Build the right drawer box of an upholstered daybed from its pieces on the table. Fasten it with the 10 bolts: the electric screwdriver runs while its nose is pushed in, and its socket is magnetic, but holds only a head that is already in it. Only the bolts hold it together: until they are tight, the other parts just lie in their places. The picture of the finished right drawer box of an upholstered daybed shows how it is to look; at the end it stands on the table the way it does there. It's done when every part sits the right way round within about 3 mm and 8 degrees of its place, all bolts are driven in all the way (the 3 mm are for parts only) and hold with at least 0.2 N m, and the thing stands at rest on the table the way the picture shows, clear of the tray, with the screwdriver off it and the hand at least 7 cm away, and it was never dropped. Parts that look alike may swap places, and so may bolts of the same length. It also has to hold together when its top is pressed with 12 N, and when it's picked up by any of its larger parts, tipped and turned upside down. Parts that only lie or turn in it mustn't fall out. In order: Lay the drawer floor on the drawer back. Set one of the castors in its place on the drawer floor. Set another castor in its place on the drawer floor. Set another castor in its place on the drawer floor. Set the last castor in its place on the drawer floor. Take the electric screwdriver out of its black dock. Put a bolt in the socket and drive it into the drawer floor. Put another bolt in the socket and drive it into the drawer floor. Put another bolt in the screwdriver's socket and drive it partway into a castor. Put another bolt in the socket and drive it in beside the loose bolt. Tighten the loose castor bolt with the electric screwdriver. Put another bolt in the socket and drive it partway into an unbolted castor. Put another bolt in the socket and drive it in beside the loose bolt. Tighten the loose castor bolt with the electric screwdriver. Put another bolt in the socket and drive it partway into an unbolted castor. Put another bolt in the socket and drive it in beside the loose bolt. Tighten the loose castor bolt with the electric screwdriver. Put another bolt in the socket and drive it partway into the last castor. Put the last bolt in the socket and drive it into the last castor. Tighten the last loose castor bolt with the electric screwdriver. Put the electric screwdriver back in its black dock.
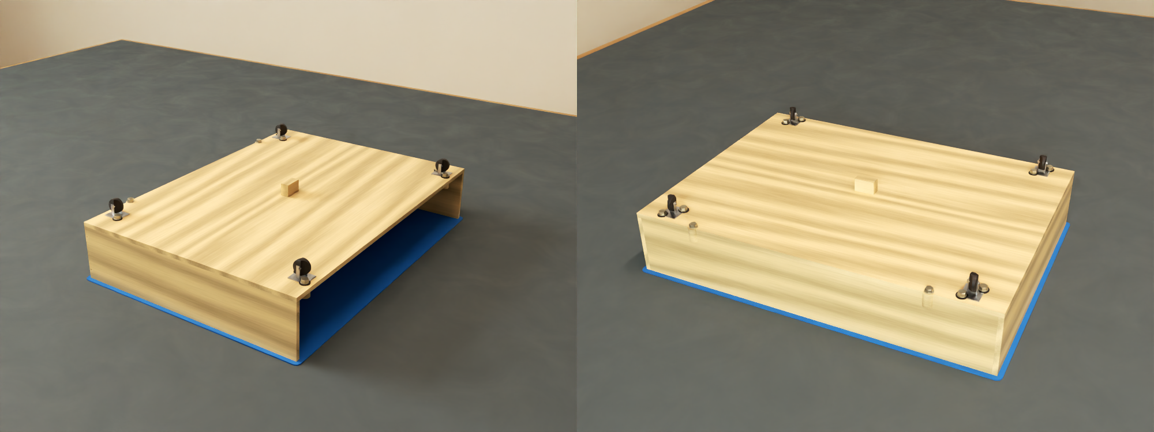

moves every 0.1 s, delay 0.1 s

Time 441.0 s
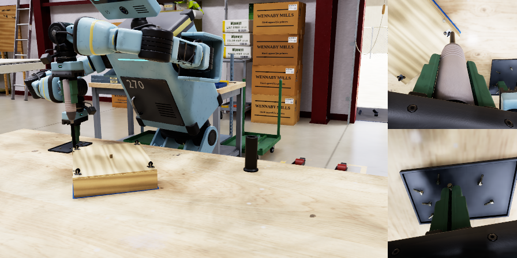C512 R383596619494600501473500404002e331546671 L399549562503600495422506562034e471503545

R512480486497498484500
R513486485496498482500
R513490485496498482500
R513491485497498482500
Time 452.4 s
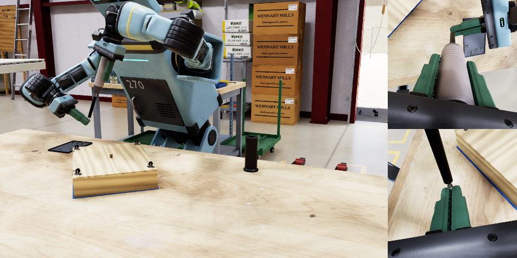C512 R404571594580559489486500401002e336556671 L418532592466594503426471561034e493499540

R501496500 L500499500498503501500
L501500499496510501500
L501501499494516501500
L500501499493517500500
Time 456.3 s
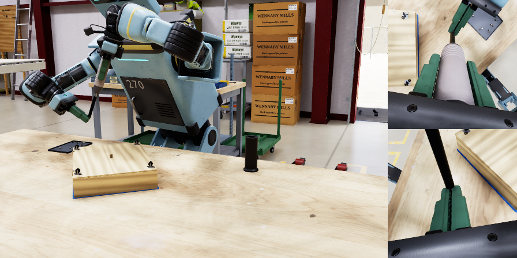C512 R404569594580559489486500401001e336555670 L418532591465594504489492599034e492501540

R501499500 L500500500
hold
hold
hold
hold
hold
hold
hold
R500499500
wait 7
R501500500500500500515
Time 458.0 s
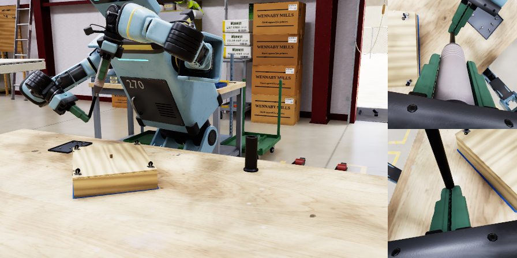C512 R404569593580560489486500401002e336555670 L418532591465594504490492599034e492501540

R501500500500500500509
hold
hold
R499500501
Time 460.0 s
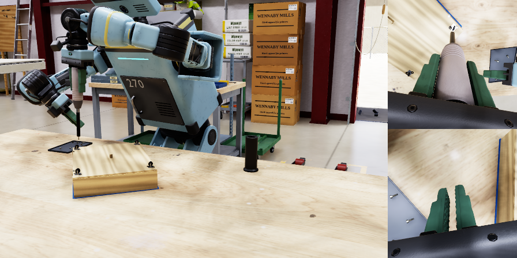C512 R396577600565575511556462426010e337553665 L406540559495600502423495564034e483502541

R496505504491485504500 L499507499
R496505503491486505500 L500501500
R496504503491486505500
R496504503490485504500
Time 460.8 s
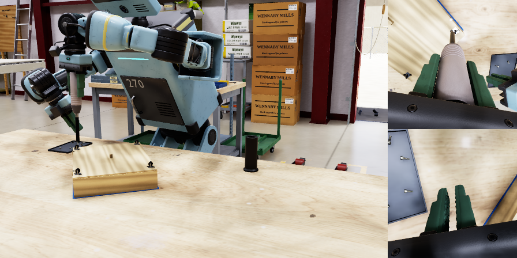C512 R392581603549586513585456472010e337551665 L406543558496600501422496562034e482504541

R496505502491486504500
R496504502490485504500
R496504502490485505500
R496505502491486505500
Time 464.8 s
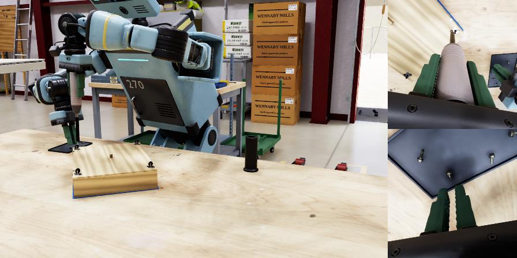C512 R384596606520597484565499576010e331552679 L406543558496600501422496562034e482503541

hold
hold
hold
hold
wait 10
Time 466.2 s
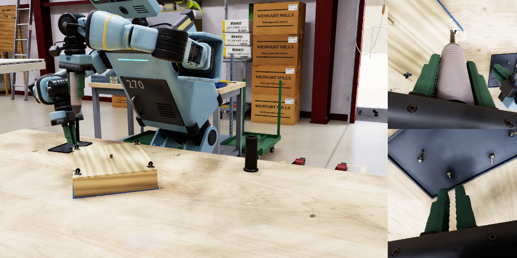C512 R384596606520597484565499576010e331552679 L406543558496600501422496562034e482503541

hold
hold
hold
hold
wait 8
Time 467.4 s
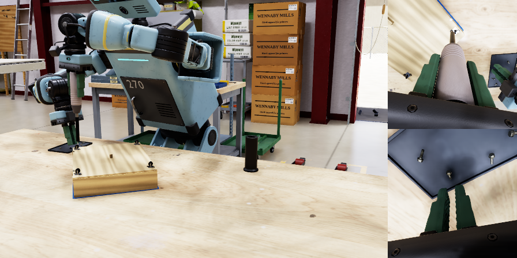C512 R384596606520597484565499576010e331552679 L406543558496600501422496562034e482503541

hold
hold
hold
hold
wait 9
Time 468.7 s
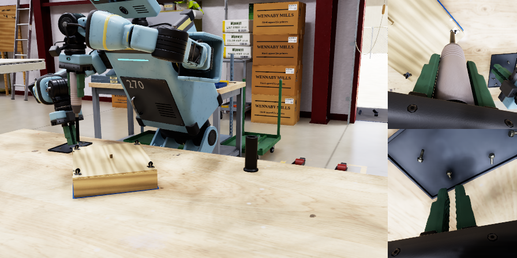C512 R384596606520597484565499576010e331552679 L406543558496600501422496562034e482503541

hold
hold
hold
hold
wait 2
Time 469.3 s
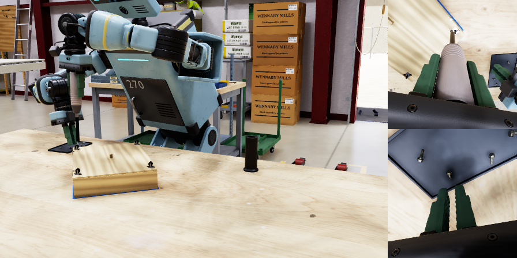C512 R384596606520597484565499576010e331552679 L406543558496600501422496562034e482503541

hold
hold
hold
hold
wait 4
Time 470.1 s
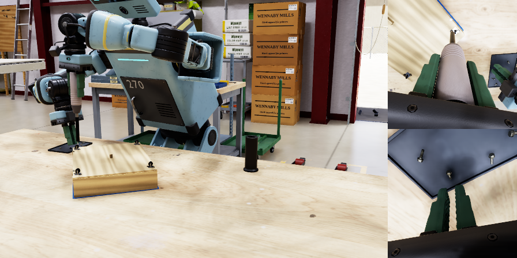C512 R384596606520597484565499576010e331552679 L406543558496600501422496562034e482503541

hold
hold
hold
hold
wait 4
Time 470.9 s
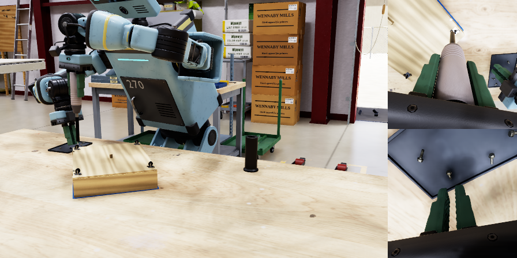C512 R384596606520597484565499576010e331552679 L406543558496600501422496562034e482503541

hold
hold
hold
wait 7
L501500500
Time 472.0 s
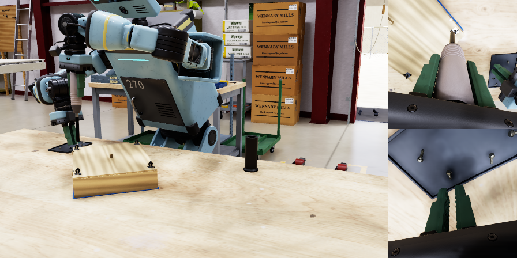C512 R384596606520597484565499576010e331552679 L406543558496600501422496562034e482503541

L501503500
L501506501
L501507501
R500501500 L501506501
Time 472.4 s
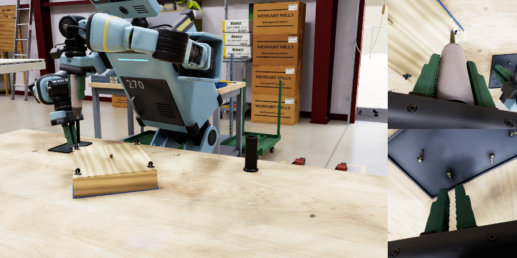C512 R384596606520597484565499576010e331552679 L406545558496600501422496562034e483504541

R499503501 L500504500
R498506503 L499502500
R498508503 L499501500
R499508502
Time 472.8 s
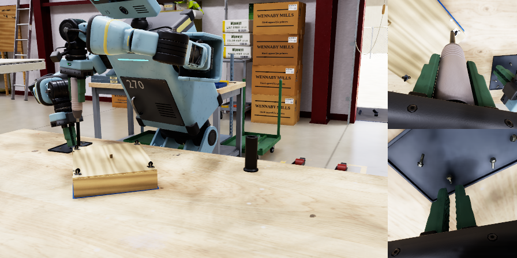C512 R383598607520597484565499576010e331553680 L406547558496600501422496562034e483505541

R500507501 L501500500
R500505501 L501500500
hold
hold
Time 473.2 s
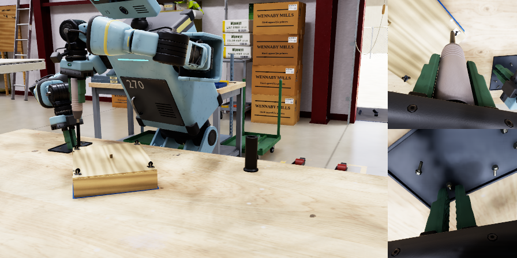C512 R383600607520597484565499576010e332554681 L406547558496600501422496562034e483505541

R500500500500500500490
hold
hold
hold
hold
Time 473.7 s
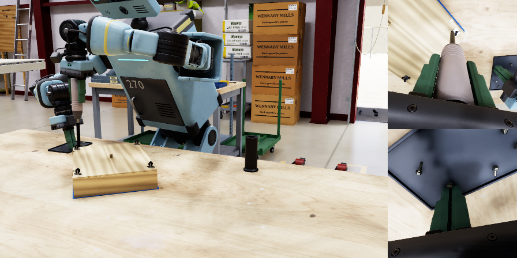C512 R383600607520597484565499576001e332554681 L406547558496600501422496562034e483506541

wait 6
L500500500
L500501500
L500502500
L500502501
L500502501
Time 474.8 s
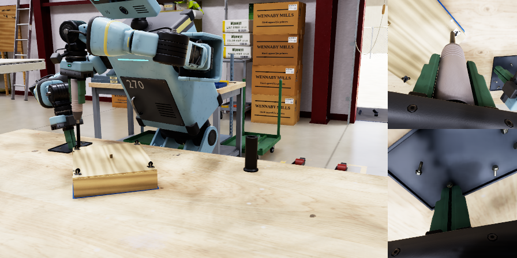C512 R383600607520597484565499576001e332554681 L406548558496600501422496562034e483506541

hold
hold
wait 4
R500494500 L499501500
R500487499500501500500 L498503500500500499500
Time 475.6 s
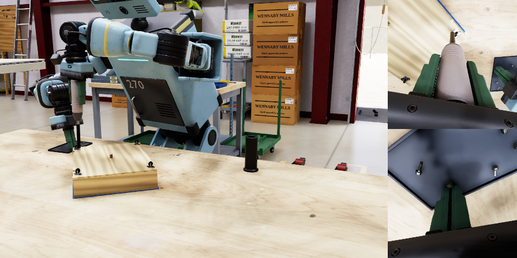C512 R383600607520597484565499576001e332554681 L406549558496600501422496562034e483506541

R502480499503506499500 L498505500
R504476499506511497500 L499506500
R504480499508514497500
R504489498509515496500
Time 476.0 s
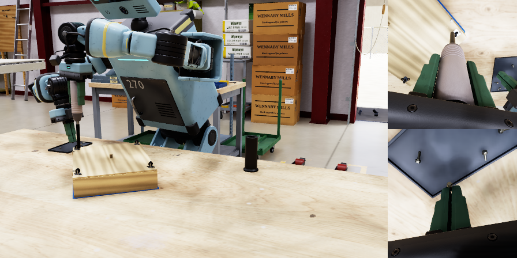C512 R384592607520597486571495570001e331552678 L406550558497600501422497562034e482506541

R504494498509515496500e502497489 L500504500
R504495497509516496500
R504496497508516496500
R504497497508516496500
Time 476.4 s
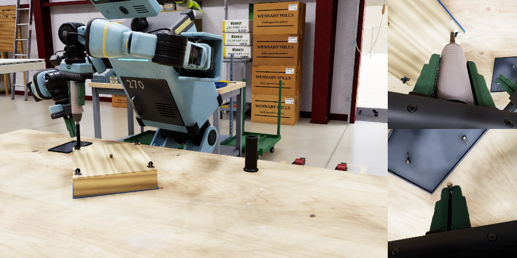C512 R386588606524597494585482550001e332550673 L406550559497600501422497562034e482506541

R504497498509516496500
R505497498509516496500
R505497497509515497500
R504497497509515497500
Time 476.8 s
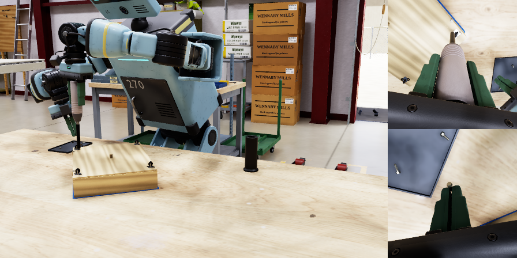C512 R388587605529596500593472524001e334551670 L406550559497600501422497562034e482507541

R504496497508516496500
R505497497508516496500
R505497498509516496500
R505496497509516496500
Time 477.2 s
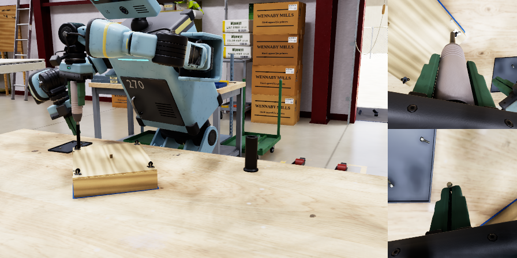C512 R390585604535593505594465497001e336552667 L406550559497600501422497562034e482507541

R505496497508516496500
R505497497508515496500
R505497497509515496500
R505496496509516496500
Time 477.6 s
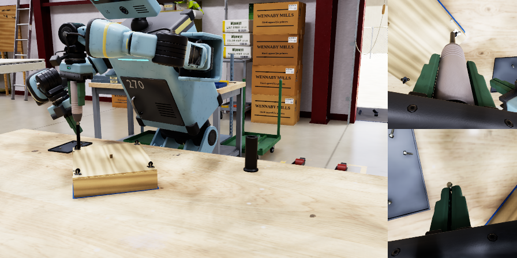C512 R392583603543590508587462470001e337553666 L406550559497600501422497562034e482507541

R505496496508516496500
R505496496508516496500e500499499
R504496497509516496500
R503497496509516496500
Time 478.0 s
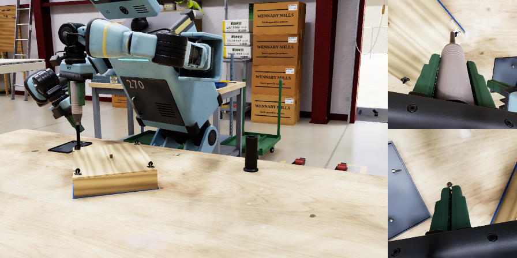C512 R395582602550586508574462444001e338554665 L406550559497600501422497562034e482507541

R504497496508515496500
R505496496508515497500
R505496496509516496500 L500501499
R505496495509516496500 L500499499
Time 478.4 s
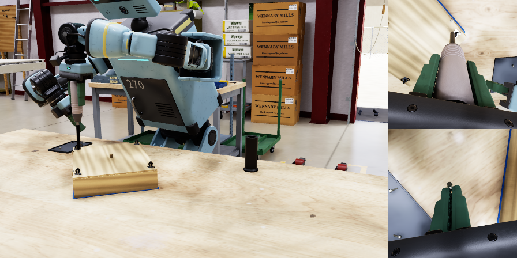C512 R397580600556582507556468424001e338554665 L406550559497600501422497562034e482507541

R505496495509516496500
R505496496508516496500
R505496496508516496500
R505495496508516496500
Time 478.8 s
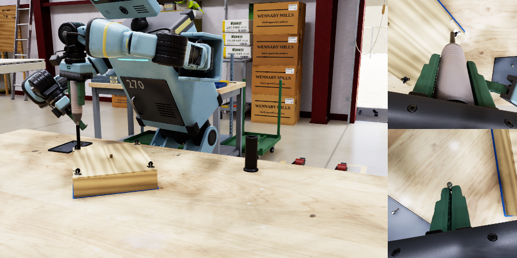C512 R399578598563578503533477409001e338556665 L406549558497600501422497562034e482506541

R504496496509515496500
R504496496509515496500
R505496495509516496500
R504496496508516497500
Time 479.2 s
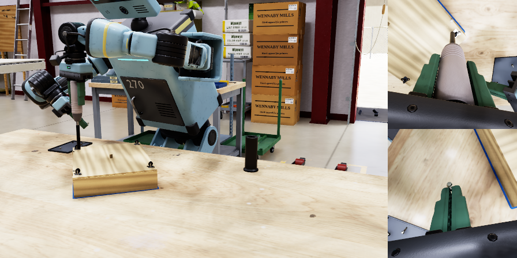C512 R401576596568574497509488401001e339557667 L406549558497600501422497562034e482506541

R503497497507513497500
R502498497505510497500
R501500498503506499500
hold
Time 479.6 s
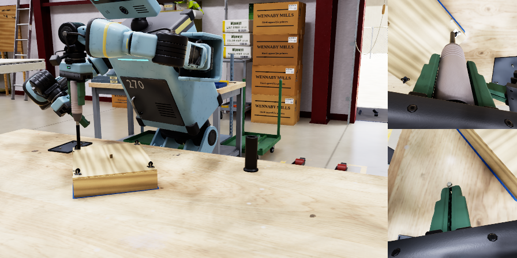C512 R403574594570571491488499401001e339558668 L406549558497600501422497562034e482507541

hold
hold
hold
hold
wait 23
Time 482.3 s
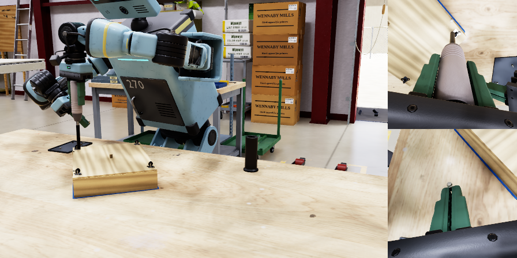C512 R403575594569571491486500401001e338558668 L406549558497600501422497562034e482507541

hold
hold
hold
hold
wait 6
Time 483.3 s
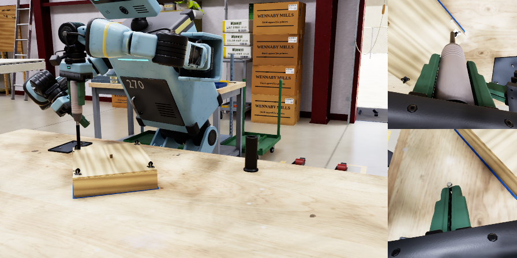C512 R403575594569571491486500401001e338558668 L406549558497600501422497562034e482507541

hold
L500502500
L500503500
L500504500
L500505500
hold
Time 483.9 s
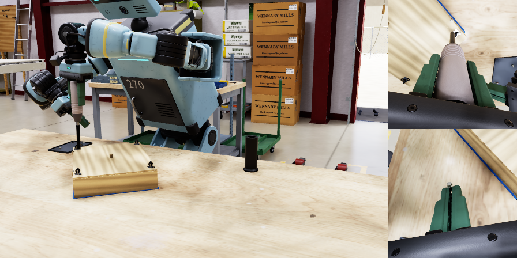C512 R403574594569571491486500401001e338558668 L406550558497600501422497562034e482507541

hold
hold
hold
hold
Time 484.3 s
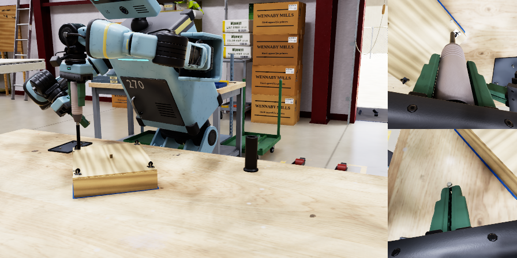C512 R403575594569571491486500401001e338558668 L406550558496600501422497562034e482507541

hold
hold
hold
hold
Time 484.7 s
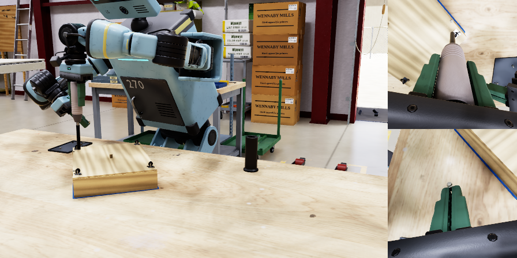C512 R403575594569571491486500401001e338558668 L406550558496600501422497562034e482507541

hold
hold
hold
hold
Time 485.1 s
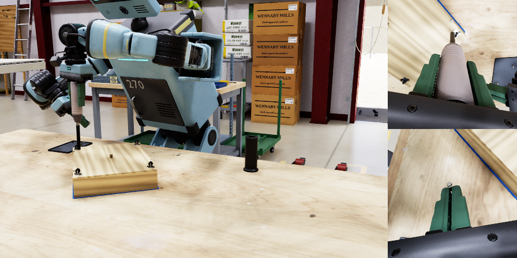C512 R403574594569571491486500401001e338558668 L406550558496600501422497562034e482507541

hold
hold
hold
hold
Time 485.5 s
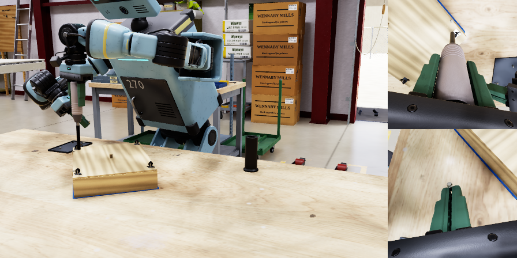C512 R403574594569571491486500401001e338558668 L406550558496600501422497562034e482507541

hold
hold
hold
hold
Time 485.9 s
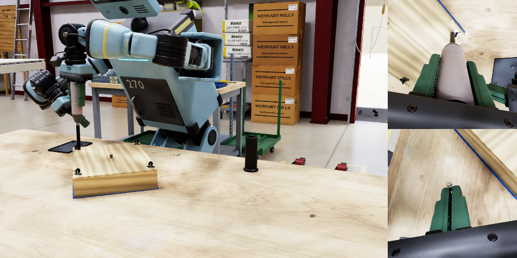C512 R403574594569571491486500401001e338558668 L406550558496600501421497562034e482507541

hold
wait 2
L501501498501500501500
L503499497502500502500
L502498496503501501500
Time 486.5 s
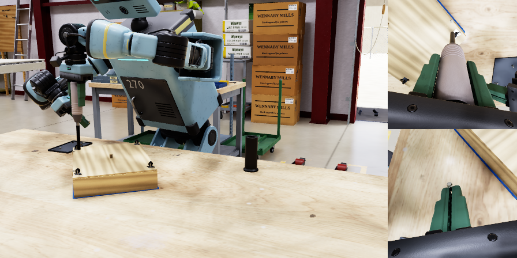C512 R403574594569571491486500401001e338558668 L406550558496600502422496562034e483507541

L499499496503501499500
L501498501500500500500
L505497507495499503500
L503497503498500502500
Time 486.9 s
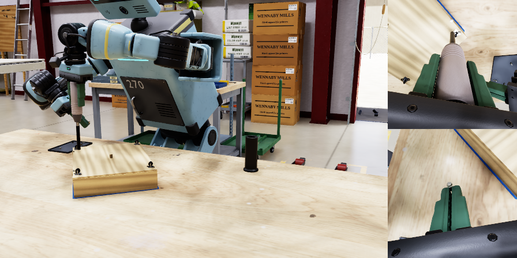C512 R403575594570571491486500401001e338558668 L406550557495600504422493562034e484508540

L497496495504501497500
R500500500 L497497497502500498500
L502498506496499503500e507495499
L503498503498500502500
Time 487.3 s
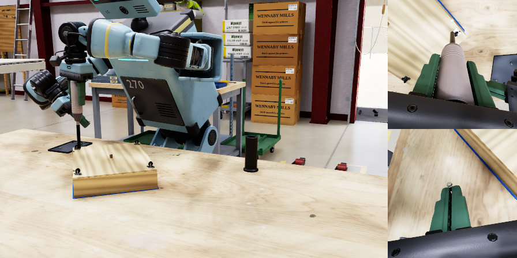C512 R403575594569571491486500401001e338558668 L406549557495600504422493562034e484508540

L497497495504501497500
L496499495504500497500
L500498501499500501500
L504494503497500502500
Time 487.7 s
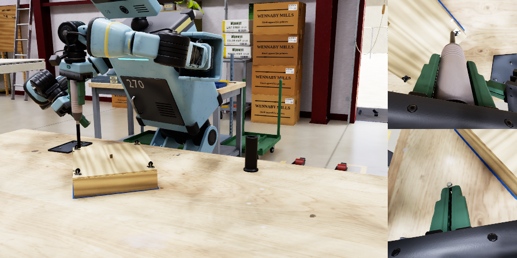C512 R403575594569571491486500401001e339558668 L406549557496600505422493562034e484507541

L502490502
L500486500
L499483499
L493481503498500498500
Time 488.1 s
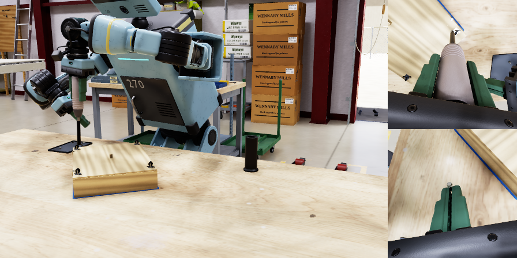C512 R403574594569571491486500401001e339558668 L407545558494600503422494562034e485505541

L484481509496500495500
L480491511495500494500
L482504510496500495500e474493511
L490510506497500497500
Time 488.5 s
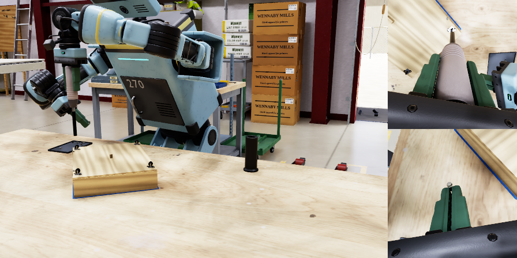C512 R403574594569571491487500401001e339558668 L401539561500600498422501562034e475500544

L498509502499500499500
L501506500
hold
hold
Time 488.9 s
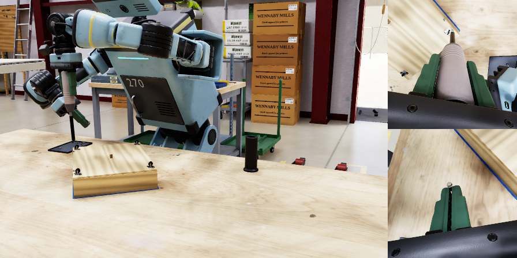C512 R403575594570571491486500401001e339557668 L399543562503600496422505562034e471500546

hold
L500499500
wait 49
L500503501
L501507502500500499500
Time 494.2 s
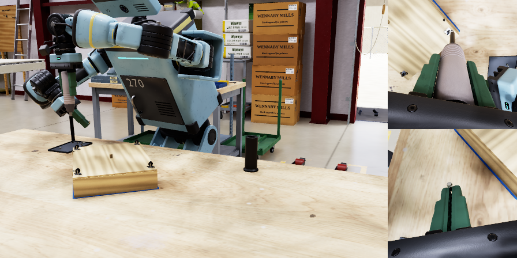C512 R403574594569571491486500401001e339557668 L399543562503600496422505562034e471500546

L501509501
L500509501
L501507500
L501504500
